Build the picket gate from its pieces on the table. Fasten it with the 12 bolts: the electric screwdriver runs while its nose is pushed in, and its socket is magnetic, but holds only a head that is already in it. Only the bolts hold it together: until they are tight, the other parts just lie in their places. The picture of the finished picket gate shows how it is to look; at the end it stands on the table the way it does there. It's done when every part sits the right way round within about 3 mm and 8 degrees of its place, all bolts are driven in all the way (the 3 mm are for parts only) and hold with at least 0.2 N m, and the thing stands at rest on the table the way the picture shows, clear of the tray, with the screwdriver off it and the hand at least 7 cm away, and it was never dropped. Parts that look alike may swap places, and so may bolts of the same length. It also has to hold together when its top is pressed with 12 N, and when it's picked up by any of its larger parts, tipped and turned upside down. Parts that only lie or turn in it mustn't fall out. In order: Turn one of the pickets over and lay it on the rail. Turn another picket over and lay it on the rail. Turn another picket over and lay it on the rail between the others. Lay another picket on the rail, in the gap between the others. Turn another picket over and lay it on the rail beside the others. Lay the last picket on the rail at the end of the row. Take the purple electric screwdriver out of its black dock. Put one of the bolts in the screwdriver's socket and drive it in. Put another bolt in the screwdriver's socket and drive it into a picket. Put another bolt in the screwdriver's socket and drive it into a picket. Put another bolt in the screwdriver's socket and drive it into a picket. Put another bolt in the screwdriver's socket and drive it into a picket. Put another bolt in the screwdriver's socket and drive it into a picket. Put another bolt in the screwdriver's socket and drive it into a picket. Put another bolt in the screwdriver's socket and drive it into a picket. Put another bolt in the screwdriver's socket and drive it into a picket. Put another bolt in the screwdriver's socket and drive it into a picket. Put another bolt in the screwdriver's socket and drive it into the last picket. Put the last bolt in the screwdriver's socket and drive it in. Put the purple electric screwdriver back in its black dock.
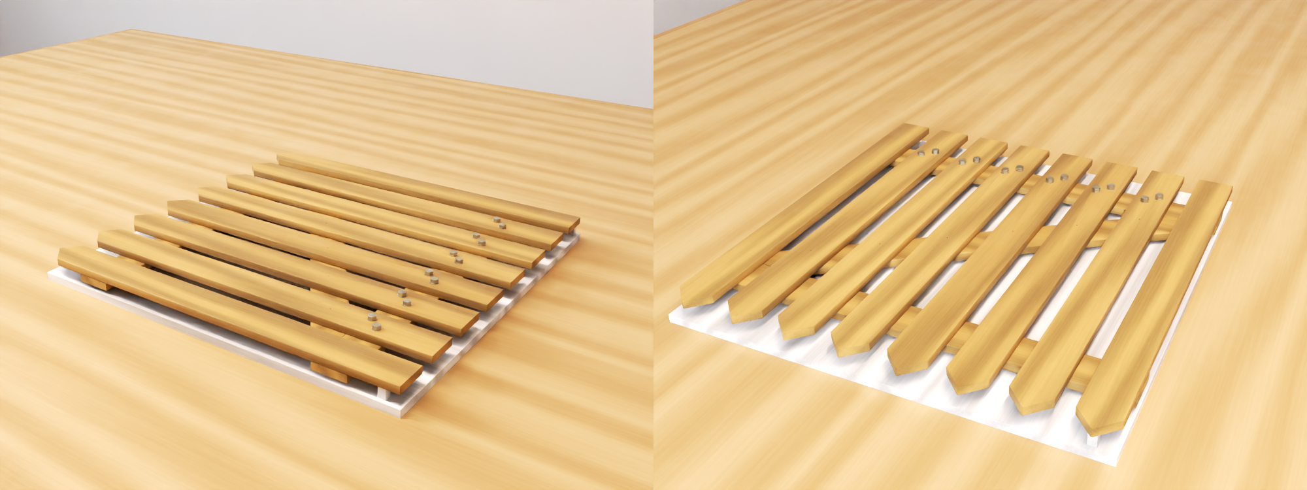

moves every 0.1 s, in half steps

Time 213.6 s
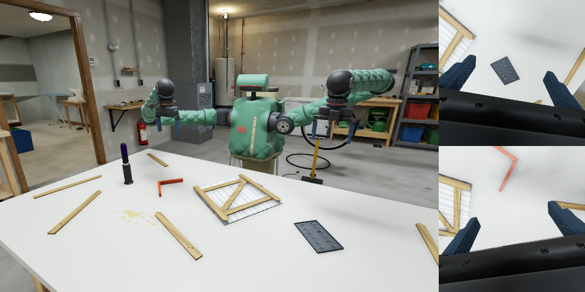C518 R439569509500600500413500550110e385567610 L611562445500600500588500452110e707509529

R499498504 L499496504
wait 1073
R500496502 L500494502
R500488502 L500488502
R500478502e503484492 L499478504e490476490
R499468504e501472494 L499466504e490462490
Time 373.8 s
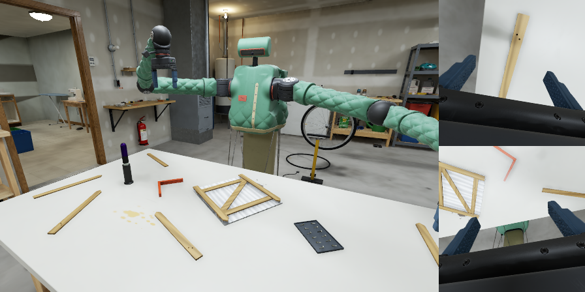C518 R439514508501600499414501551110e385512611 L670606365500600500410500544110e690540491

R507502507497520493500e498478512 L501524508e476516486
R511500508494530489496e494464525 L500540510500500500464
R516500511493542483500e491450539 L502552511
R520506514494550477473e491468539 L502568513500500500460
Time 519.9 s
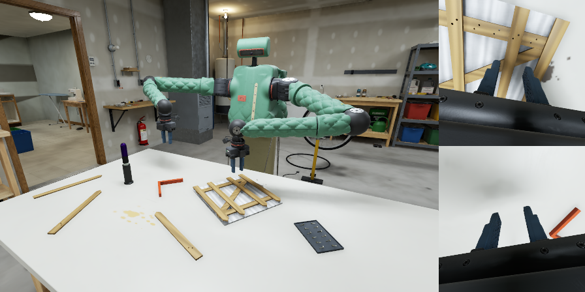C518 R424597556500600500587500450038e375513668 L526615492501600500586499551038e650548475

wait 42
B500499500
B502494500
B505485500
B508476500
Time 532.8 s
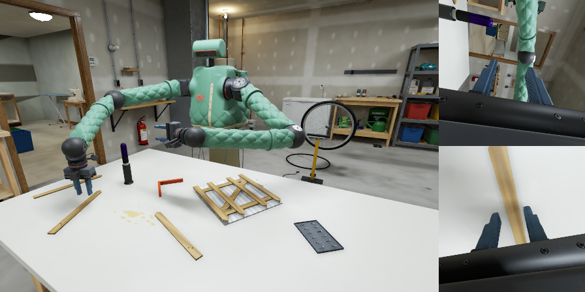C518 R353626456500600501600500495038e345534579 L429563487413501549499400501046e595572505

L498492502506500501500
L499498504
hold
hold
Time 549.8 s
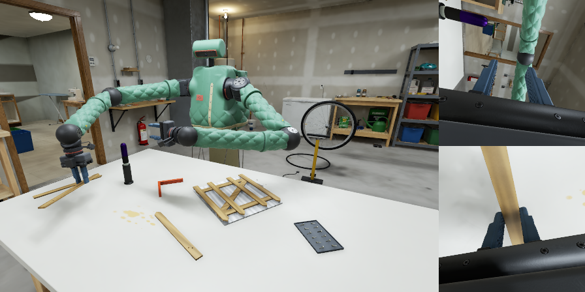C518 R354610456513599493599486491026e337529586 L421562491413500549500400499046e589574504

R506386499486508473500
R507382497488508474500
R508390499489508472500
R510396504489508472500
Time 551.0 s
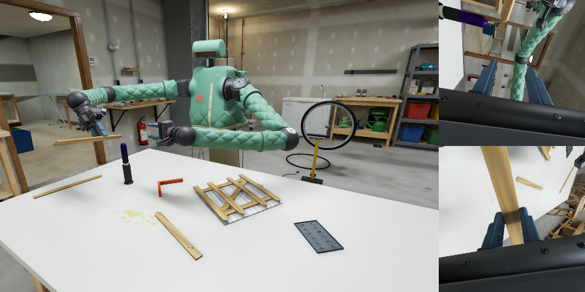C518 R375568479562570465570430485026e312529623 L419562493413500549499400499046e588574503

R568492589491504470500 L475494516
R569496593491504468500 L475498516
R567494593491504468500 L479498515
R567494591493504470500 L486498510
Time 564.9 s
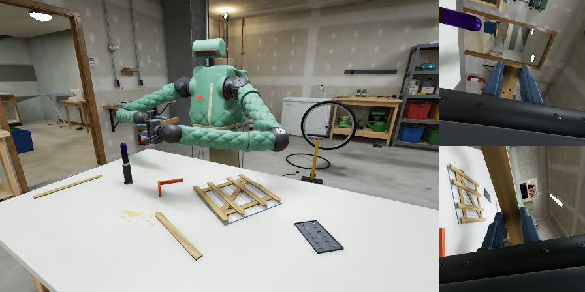C518 R430563544588500452499400499036e310570674 L404562501414501551498400499026e575575499

hold
R502496500
R502496502
R495498505
R486498510
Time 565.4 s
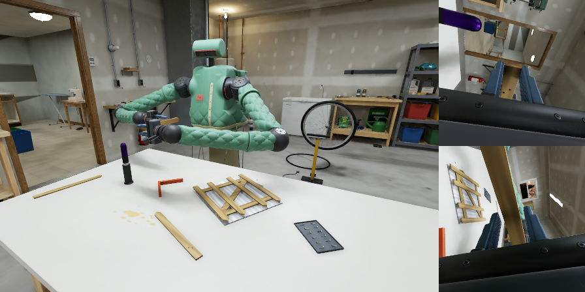C518 R429563544588500452499400499038e310569674 L404562501414501551498400500026e575575499

R471496517 L506496503498500502500
R457496523 L513496504492500501500
R447500525502500502500 L532496506480502499500
R437504522503500507500 L552496505468504496500
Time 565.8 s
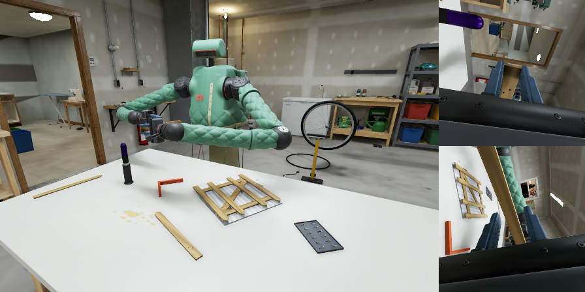C518 R419563549587501451501400498038e309568684 L408562502414507551498401510026e578572499

R430508506508500514500 L572502508458506495500
R425514489513500519500 L585506511448508493500
R418522471518500523500 L594512510442512494500
R414528459521502530500 L594518508443514492500
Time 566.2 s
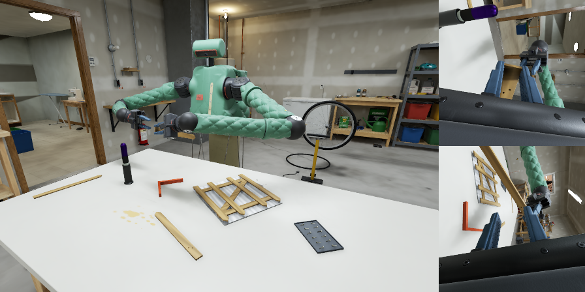C518 R401567545586519452515402488038e306557688 L426564504418530549496412547026e593560500

R413532454523502532500 L594526508443518492500
R409536454524502535500 L596530509443522490500
R412540456525502533500 L592538510445524490500
R410544458524502535500 L592544508443528488500
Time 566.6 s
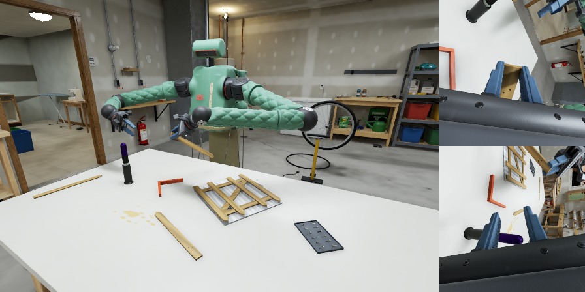C518 R382576535577546457537412471038e303547681 L445572506428554543501439579026e608550505

R413548461522502534500e494470440 L590550508447530487500
R412550458522502534500 L592554506447534487500e541472519
R413552461522504534500 L588558507450536485500
R412556460524504537500 L586558505452538484500
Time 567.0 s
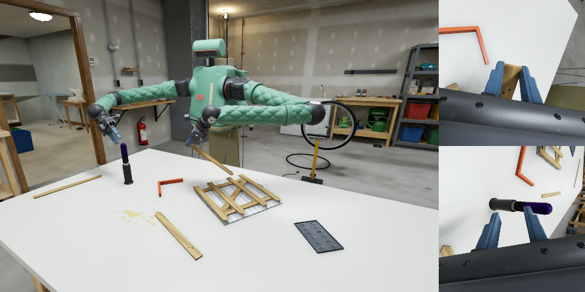C518 R363587526562571466556430457038e302540671 L465584507445576534520472594026e619544510

R415560463524504537500 L584564507454540482500
R417558463522504534500 L581564504458542483500
R417560463520504534500 L578566506461544481500
R419560464520504536500 L576568505463544479500
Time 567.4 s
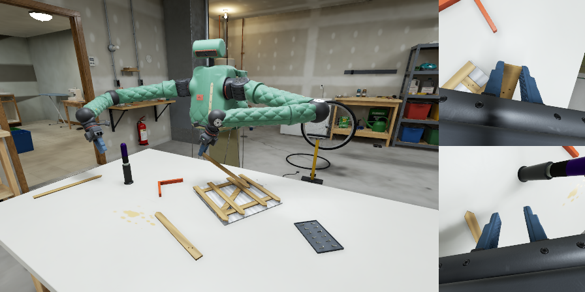C518 R344600518541588477570453446038e303538657 L482599508464591523547496588026e625542515

R421564464522504536500 L576572505464548475500
R423564466520504536500 L574572505466548474500
R424566469520504534500e521496412 L571574502470546472500e496506497
R426564471518504534500 L564570503476544474500
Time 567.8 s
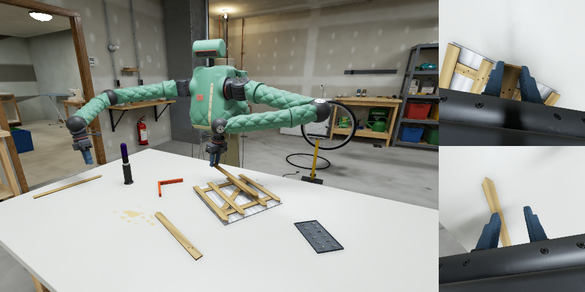C518 R327614510518598491576481438038e306536642 L497616508488599509574503567026e628542517

R435560475517504531500 L552564503481538478500
R447556481514502527500 L540560503485530483500
R464544486509502518500 L526548504490518488500
R481530493504500511500 L511534504495508493500
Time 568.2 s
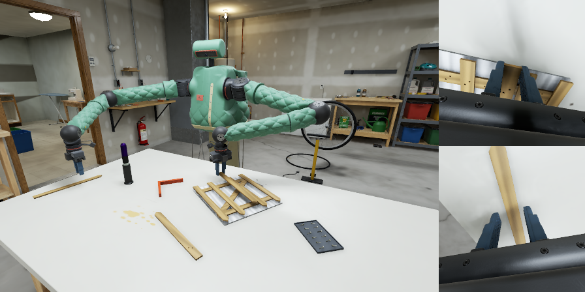C518 R317625506501600500576499435038e310537630 L505628508500600501586500551026e628545517

R494516499 L504520503
R500506502500500502500 L502510502
L500502502
hold
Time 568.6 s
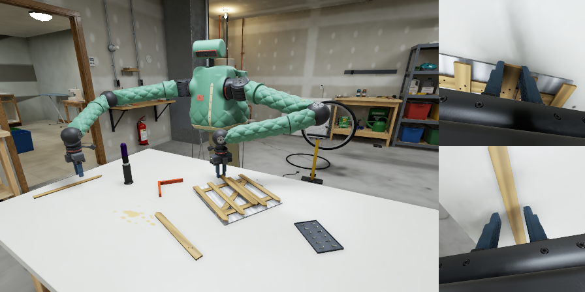C518 R317627506500600500576500436038e311537628 L505630509500600501586499551026e628546517

R500498502
hold
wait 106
L500498502
L500502502498502500500
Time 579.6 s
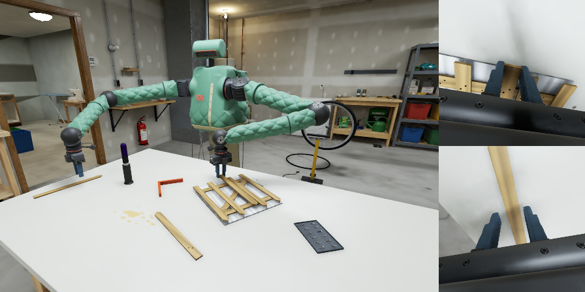C518 R317627506500600500576500436038e311537628 L505630508500600501586499551026e627546517

L500504502
L500506502
L500506502
L500506502
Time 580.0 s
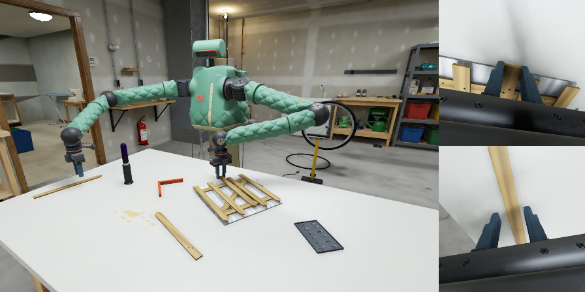C518 R317627506500600500576500436038e311537628 L505632508500600500587499550026e627547517

L500506502
L499506504
L499504504
L497504504
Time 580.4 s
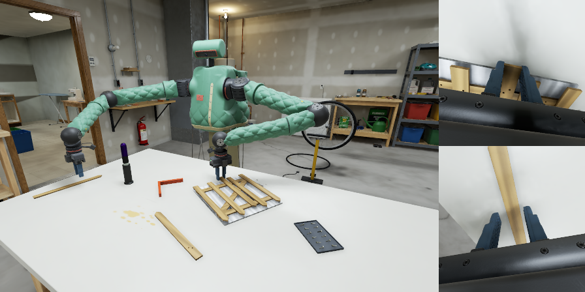C518 R317627506500600500576500436038e311537628 L505634508501600500586499550026e627548517

L497504504
L500502502
L500496502500500500500
hold
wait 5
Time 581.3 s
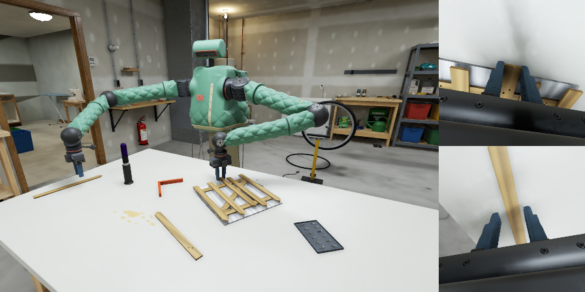C518 R317627506500600500576500436038e311537628 L505634508501600500586499550026e626548517

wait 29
L500498502500500502514
L500498502500500502512
hold
hold
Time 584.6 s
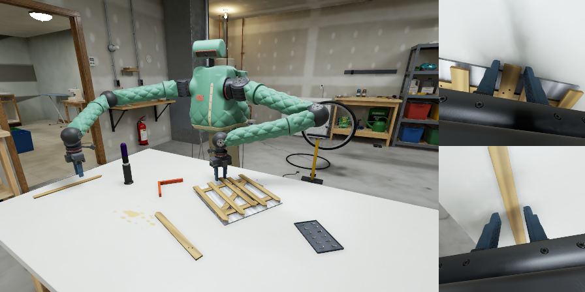C518 R317627506500600500576500436038e311537628 L505634508500600500586500550038e627548517

L499496504
L499496508
L494496513
L490496521
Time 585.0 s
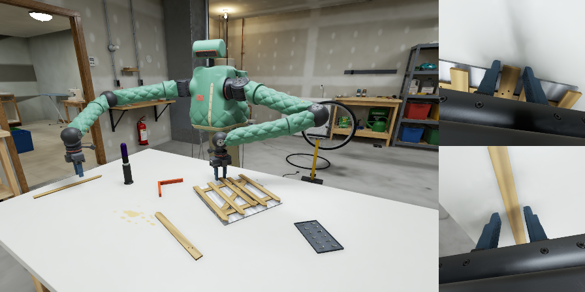C518 R317627506500600500576500436038e311537628 L504634509500600500586500550038e627548517

L488496524
L488496520
L492498513
L497498508
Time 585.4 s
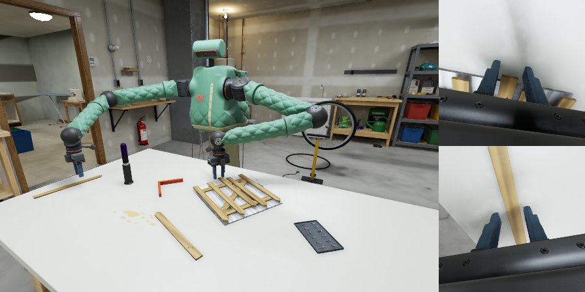C518 R317627506500600500576500436038e311537628 L502634513500600500586500550038e625550516

hold
hold
L500496502500502500472
hold
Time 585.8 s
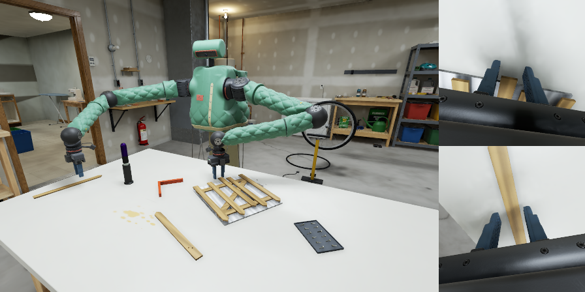C518 R317627506500600500576500436038e311537628 L502634513500600500587500550038e625550516

L500498502500500500500
hold
hold
hold
L500496500
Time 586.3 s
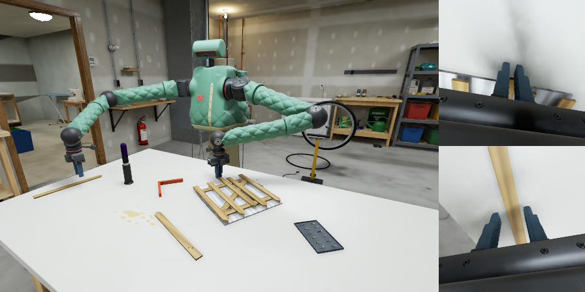C518 R317627506500600500576500436038e311537628 L502634513500600500587500550009e625550516

L502496498
L505496495
L508498491
L508498487
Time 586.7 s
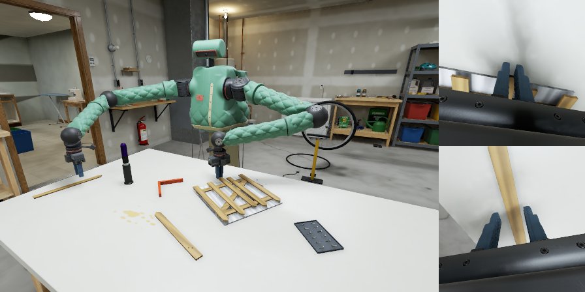C518 R317627506500600500576500436038e311537628 L503634511500600500587500550009e626549516

L511496486
L509496485
L508498489
L505498493
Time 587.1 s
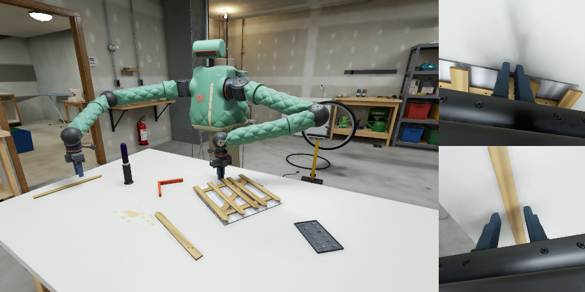C518 R317627506500600500576500436038e311537628 L505634508500600500587500550009e627548517

L503498496
L502496498
hold
L500496500
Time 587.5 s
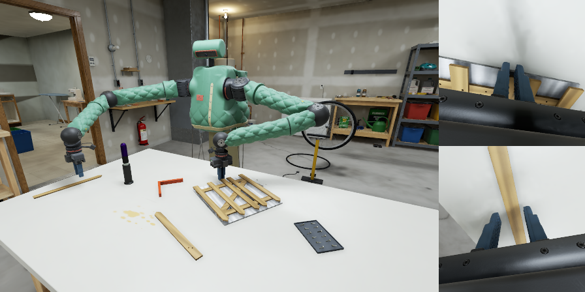C518 R317627506500600500576500436038e311537628 L506634508500600500587500550009e628548518

hold
L500498502
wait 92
R500500502
R502504502 L499494504
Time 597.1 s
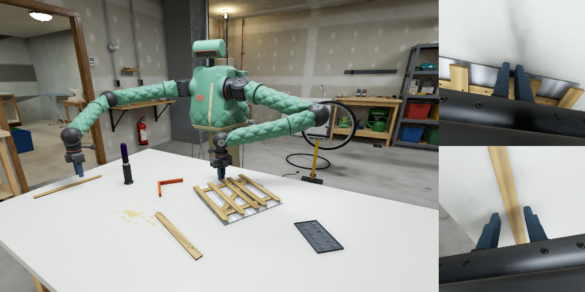C518 R317627506500600500576500436038e311538628 L506634508500600500587500550009e628548518

R501512504 L497488506
R501520504 L497480508
R499528504 L496470510
R500530502 L496458511
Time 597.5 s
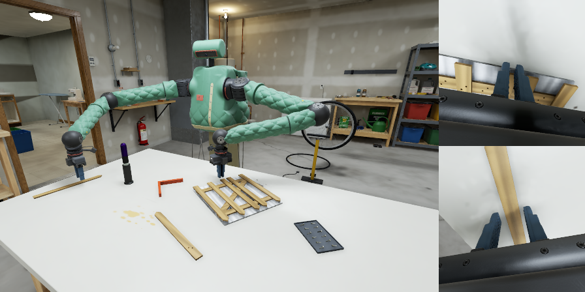C518 R317632506500600500576500436038e311540628 L505629509500600500587500550009e628547518

R500526502 L494452509
R500520502 L497456506
R499514504 L497466504
R501506504 L499480504
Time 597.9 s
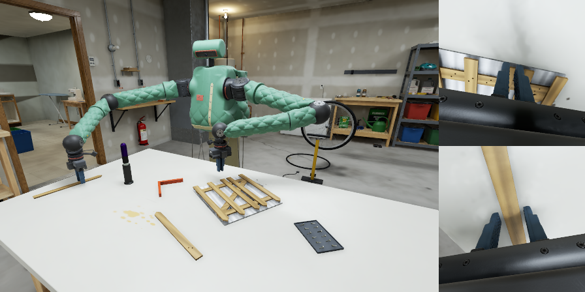C518 R317637506500600500576500436038e312542627 L504622510500600500587500550009e628544517

R500502502 L499490504
L502494502
R500498502
hold
hold
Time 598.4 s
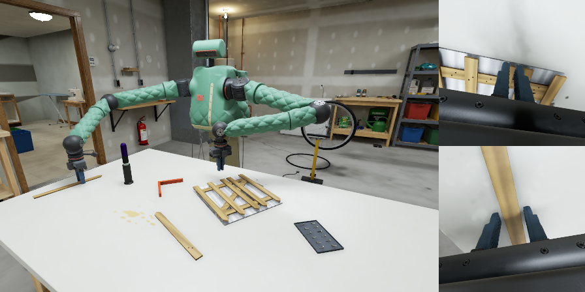C518 R317637506500600500576500436038e312543627 L504621510500600500587500550009e629544518

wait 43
R500496502500500500462
hold
hold
hold
hold
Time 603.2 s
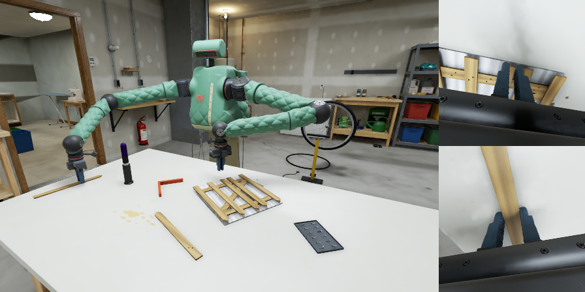C518 R317637506500600500576500436026e312542627 L504621510500600500587500550009e629544518

R502494502 L495494503500496500500
R502486502 L489490502500488500500
R499474506 L479482502500478500500
R498462510 L471472503500466500503e466506474
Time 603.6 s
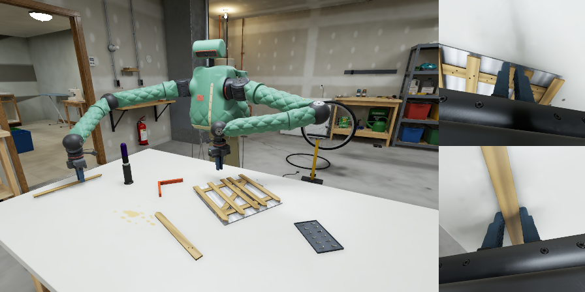C518 R317635506500600500576500436026e312541628 L502620510500600500582500557009e627545516

R500454522500494500500 L461464505500454500500
R499450538500490500500 L454458506500444500515
R500452561500484498500 L448454505500438500500
R500460581500480498500e477478563 L446454505500438500511
